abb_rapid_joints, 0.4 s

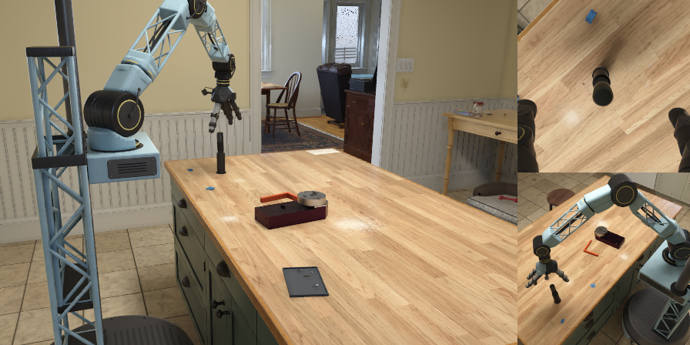R joints -37 41 17 86 -8 52 8, 554 583 991, -3 8 -100, 68 73 4, 152, tips 0 -93 176, 30 125 157, 0 90 178, -30 124 157. Torso joints 506. Camera -14 -1526 1362, 32 91 -26, 94 -33 0
MoveAbsJ [-37.1,40.9,16.7,85.9,-8.2,52.2,7.6], vmax, fine, tool0;
g_MoveTo 152.3;
Set_thumb [0.0,-92.9,176.1];
Set_index [30.3,124.9,156.9];
Set_middle [0.0,90.4,178.0];
Set_ring [-30.3,124.4,157.0];
Set_torso [506.3];

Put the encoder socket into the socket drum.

MoveAbsJ [-37.2,40.9,16.8,86.0,-8.3,52.2,7.4], vmax, fine, tool0;
g_MoveTo 145.6;
Set_thumb [0.0,-84.0,176.2];
Set_index [30.3,124.2,157.8];
Set_middle [0.0,81.5,178.1];
Set_ring [-30.3,124.5,156.9];
